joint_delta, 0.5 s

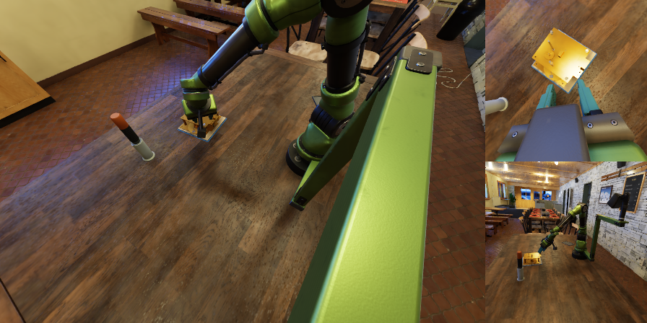R joints -61 21 -31 115 -45 47 83, 397 131 127, 43 -34 -84, -62 -78 1, 44. Camera 19 441 534, 30 -46 -83, -84 -55 0

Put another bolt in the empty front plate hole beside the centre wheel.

R558488542480480563440500
